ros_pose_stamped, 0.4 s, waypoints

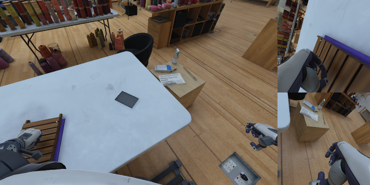R 421 -448 129, 0 0 -100, 100 0 0, 26, tips 16 18 107, 16 76 107, 6 44 75, -10 40 66, -21 39 59. L 207 578 53, -10 37 -92, -99 -15 5, 0, tips 18 -40 106, 19 -52 107, 7 -45 65, -10 -42 58, -22 -41 53. Base. Head 12 49. Camera 126 16 685, 64 14 -76, 21 -98 0
right_pose: {position: {x: 0.4212, y: -0.4477, z: 0.1291}, orientation: {x: -0.709, y: -0.706, z: -0.001, w: 0.001}}
right_gripper: {position: 0.0264}
right_thumb: {thumb_x: 0.0163, thumb_y: 0.0183, thumb_z: 0.1067}
right_index: {index_x: 0.0162, index_y: 0.0758, index_z: 0.1075}
right_middle: {middle_x: 0.0064, middle_y: 0.0436, middle_z: 0.0746}
right_ring: {ring_x: -0.0099, ring_y: 0.0403, ring_z: 0.0659}
right_little: {little_x: -0.0211, little_y: 0.0389, little_z: 0.0595}
left_pose: {position: {x: 0.2069, y: 0.5781, z: 0.0532}, orientation: {x: -0.740, y: 0.643, z: 0.163, w: 0.107}}
left_gripper: {position: 0.0000}
left_thumb: {thumb_x: 0.0178, thumb_y: -0.0398, thumb_z: 0.1061}
left_index: {index_x: 0.0191, index_y: -0.0521, index_z: 0.1074}
left_middle: {middle_x: 0.0066, middle_y: -0.0446, middle_z: 0.0653}
left_ring: {ring_x: -0.0099, ring_y: -0.0423, ring_z: 0.0579}
left_little: {little_x: -0.0215, little_y: -0.0407, little_z: 0.0528}
base: {forward: 0.0000, left: 0.0000, turn_left: 0.000}
head: {pan: 0.211, tilt: 0.862}

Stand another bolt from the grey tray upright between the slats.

right_pose: {position: {x: 0.4213, y: -0.4477, z: 0.1291}, orientation: {x: -0.712, y: -0.702, z: -0.002, w: 0.002}}
right_gripper: {position: 0.0263}
right_thumb: {thumb_x: 0.0165, thumb_y: 0.0181, thumb_z: 0.1068}
right_index: {index_x: 0.0162, index_y: 0.0759, index_z: 0.1074}
right_middle: {middle_x: 0.0064, middle_y: 0.0437, middle_z: 0.0744}
right_ring: {ring_x: -0.0101, ring_y: 0.0406, ring_z: 0.0659}
right_little: {little_x: -0.0209, little_y: 0.0396, little_z: 0.0601}
left_pose: {position: {x: 0.1542, y: 0.6344, z: 0.0536}, orientation: {x: -0.808, y: 0.547, z: 0.185, w: 0.117}}
left_thumb: {thumb_x: 0.0179, thumb_y: -0.0427, thumb_z: 0.1051}
left_index: {index_x: 0.0200, index_y: -0.0472, index_z: 0.1038}
left_middle: {middle_x: 0.0065, middle_y: -0.0441, middle_z: 0.0662}
left_ring: {ring_x: -0.0100, ring_y: -0.0417, ring_z: 0.0586}
left_little: {little_x: -0.0214, little_y: -0.0415, little_z: 0.0525}
base: {forward: 0.0001, left: 0.0000, turn_left: -0.001}
head: {pan: 0.209, tilt: 0.862}
